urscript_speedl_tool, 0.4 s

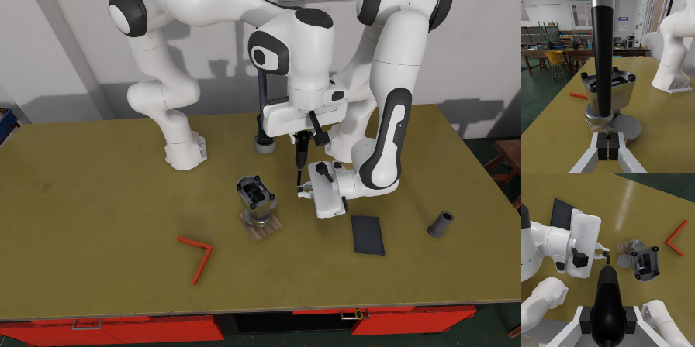R 88 470 548, 0 100 -1, -96 -1 -28, 32. L 98 696 549, -99 14 -3, -3 0 100, 2. Camera 884, -3 74 67, 100 4 0

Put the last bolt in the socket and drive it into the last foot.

speedl(in_tool([-0.004, -0.004, 0.017, 0.00, 0.00, 0.00]), a=5) # right
rq_move(254) # right
speedl(in_tool([0.000, 0.000, 0.000, 0.00, 0.00, 0.00]), a=5) # left
rq_move(255) # left
